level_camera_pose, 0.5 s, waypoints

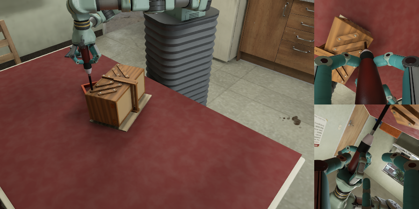R -310 505 1040, 32 11 -94, 95 0 32, 70, tips 0 -43 147, 37 21 146, -37 21 147. L -299 515 963, -5 100 -3, -78 -5 -63, 26, tips 0 23 132, 18 -10 132, -18 -9 132. Base. Camera 835, 0 61 79, 100 1 0
R422626510532511406595500532070t500500500i500500500m500500500 L425629491495600497422495437026t500500500i500500500m500500500 B500500500

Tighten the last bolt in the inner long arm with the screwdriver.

Rt500499500m500500499 L425629491495600497422495437011t501484489i479514482m515508490
